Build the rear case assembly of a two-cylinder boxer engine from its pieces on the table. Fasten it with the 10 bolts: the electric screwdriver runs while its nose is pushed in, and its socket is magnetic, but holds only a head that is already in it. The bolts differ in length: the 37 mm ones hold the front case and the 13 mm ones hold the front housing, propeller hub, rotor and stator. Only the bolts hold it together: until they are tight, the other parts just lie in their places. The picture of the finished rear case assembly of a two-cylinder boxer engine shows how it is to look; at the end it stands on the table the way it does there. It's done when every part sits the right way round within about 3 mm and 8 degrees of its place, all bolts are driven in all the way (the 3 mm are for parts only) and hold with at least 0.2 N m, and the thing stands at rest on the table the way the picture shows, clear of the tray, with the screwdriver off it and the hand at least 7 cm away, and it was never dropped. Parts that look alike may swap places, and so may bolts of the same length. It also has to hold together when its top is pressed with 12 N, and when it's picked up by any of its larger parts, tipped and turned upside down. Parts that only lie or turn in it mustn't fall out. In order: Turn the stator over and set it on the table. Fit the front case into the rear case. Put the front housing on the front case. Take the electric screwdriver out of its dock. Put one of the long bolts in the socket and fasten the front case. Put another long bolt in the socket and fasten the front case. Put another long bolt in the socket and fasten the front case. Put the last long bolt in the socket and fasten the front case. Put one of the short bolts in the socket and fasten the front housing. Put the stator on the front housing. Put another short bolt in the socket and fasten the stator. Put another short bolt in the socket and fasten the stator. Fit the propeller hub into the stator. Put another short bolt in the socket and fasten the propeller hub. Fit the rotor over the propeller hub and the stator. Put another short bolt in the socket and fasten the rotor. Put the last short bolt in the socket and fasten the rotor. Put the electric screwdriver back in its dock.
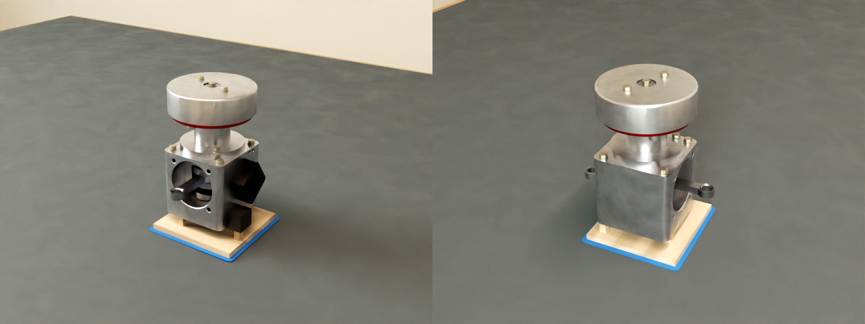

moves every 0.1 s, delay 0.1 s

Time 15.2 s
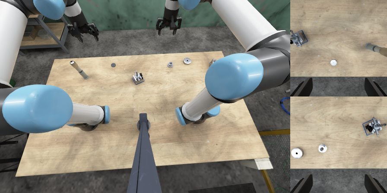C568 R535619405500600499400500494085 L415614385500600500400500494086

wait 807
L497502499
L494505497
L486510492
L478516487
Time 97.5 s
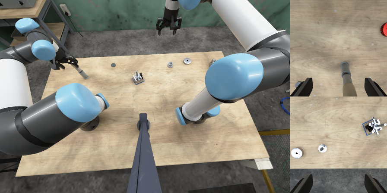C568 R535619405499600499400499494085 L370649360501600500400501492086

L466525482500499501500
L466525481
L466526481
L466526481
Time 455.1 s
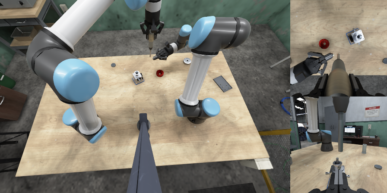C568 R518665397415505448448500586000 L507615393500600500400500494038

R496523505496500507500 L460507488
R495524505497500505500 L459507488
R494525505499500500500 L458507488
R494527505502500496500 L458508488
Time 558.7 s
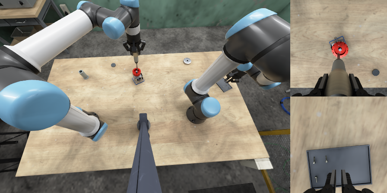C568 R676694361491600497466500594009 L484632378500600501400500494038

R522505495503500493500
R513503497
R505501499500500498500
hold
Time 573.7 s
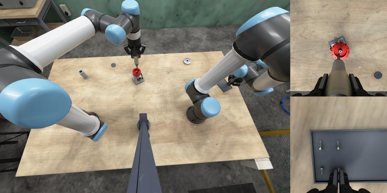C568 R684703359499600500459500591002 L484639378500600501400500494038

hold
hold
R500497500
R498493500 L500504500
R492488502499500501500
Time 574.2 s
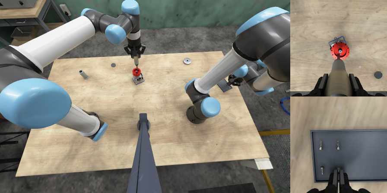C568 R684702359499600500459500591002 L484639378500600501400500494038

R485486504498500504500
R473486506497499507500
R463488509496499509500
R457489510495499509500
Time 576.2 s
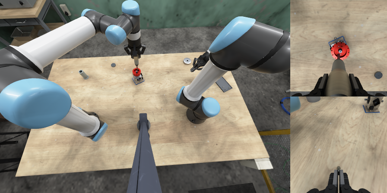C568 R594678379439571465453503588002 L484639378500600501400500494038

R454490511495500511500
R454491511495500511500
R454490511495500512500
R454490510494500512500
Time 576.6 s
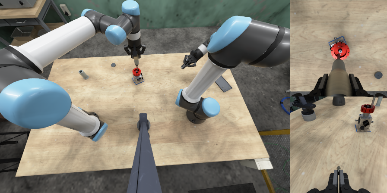C568 R574673383430558459451503587002 L484639378500600501400500494038

R454491510494500511500
R454490511495500511500
R454490511495500512500
R455490511494500512500
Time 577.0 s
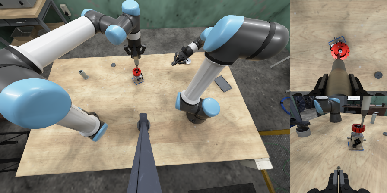C568 R554669388423543454450502586002 L484639378500600501400500494038

R455490511494500511500
R455490512495500511500
R455490512494500512500
R458490511494500511500
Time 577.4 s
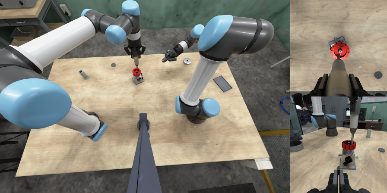C568 R534664393418527450448501585002 L484639378500600501400500494038

R464491509495501509500
R473494507497501507500
R483497504498500505500
R492500503
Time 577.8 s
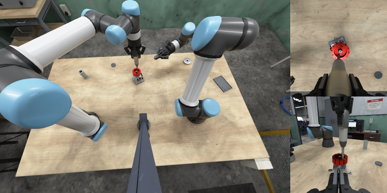C568 R520661396416515448448501585002 L484639378500600501400500494038

R498501501499501501500
hold
R500500500
hold
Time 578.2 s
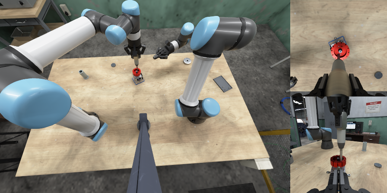C568 R519661396415513449449501586002 L484639378500600501400500494038

hold
hold
hold
hold
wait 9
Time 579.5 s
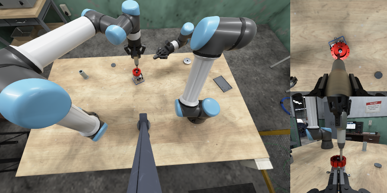C568 R519661396415513449448501586002 L484639378500600501400500494038

hold
hold
hold
hold
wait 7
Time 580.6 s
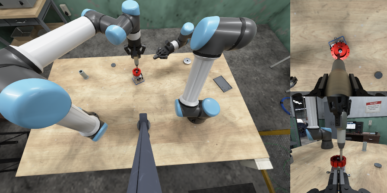C568 R519661396415513449448501586002 L484639378500600501400500494038

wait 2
L500502500
L500498500
L499491499
L499484499
L500475500
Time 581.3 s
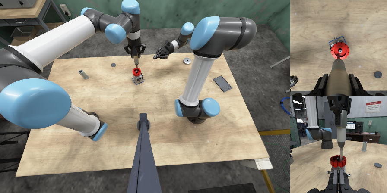C568 R519661396415513449448501586002 L484638378500600501400500494038

L502471502
L507468504
L511466505
L516467508
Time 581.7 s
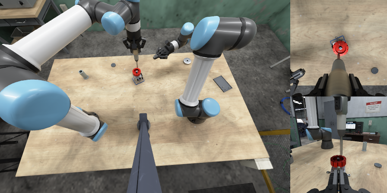C568 R519661396415513449448501586002 L485626379500600502400500494038

L520468511
L526475514
L531482516
L534490518
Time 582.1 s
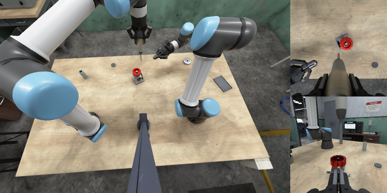C568 R519661396415513449448501586002 L494612383500600502400500494038

L537494519
L535494519
L532492516
L523492512
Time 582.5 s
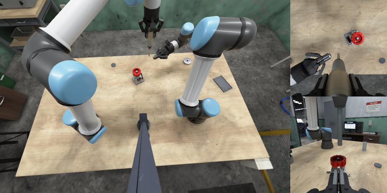C568 R519661396415513449448501586002 L509609391499600501400499494038

L514495507
L507496504
hold
hold
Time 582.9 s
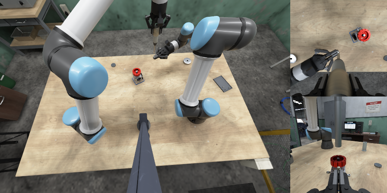C568 R519661396415513449448501586002 L516606395500600501400500494038

hold
L500499500
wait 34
L500500500
L500504500
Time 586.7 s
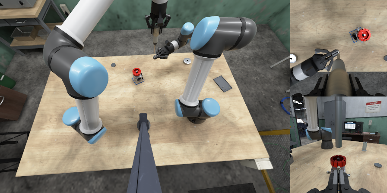C568 R519661396415513449448501586002 L516607395500600501400500494038

L500510500
L500514500
L501515501
L501512500
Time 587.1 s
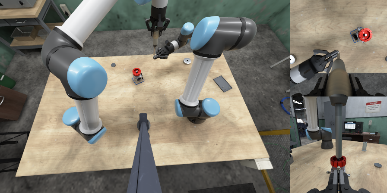C568 R519661396415513449448501586002 L516612395500600501400500494038

L500508500
R500499500 L500504500
L500503500
L500502499
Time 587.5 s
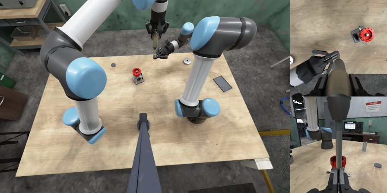C568 R519660396415513449448501586002 L517616395500600501400500494038

hold
L500501500
hold
hold
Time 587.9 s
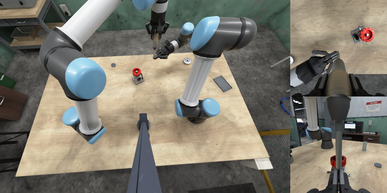C568 R519661396415513449448501586002 L517616395500600502400500494038

hold
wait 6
L500501500
L500502500
L500503500
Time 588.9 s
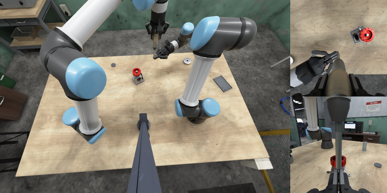C568 R519661396415513449448501586002 L517616395500600501400500494038

L500504501
R500499500 L501504501
L501505501
hold
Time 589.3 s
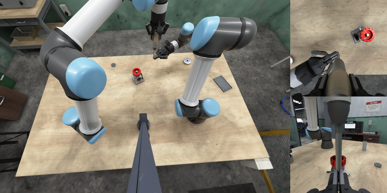C568 R519661396415513449448501586002 L517617395499600501400500494038

L500503500
hold
hold
R500499500 L501501501
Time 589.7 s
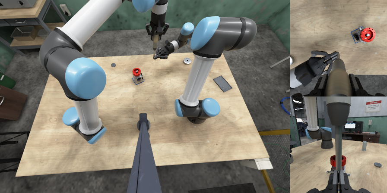C568 R519661396415513449449501586002 L517617395500600501400500494038

L500498501
L500497500
hold
hold
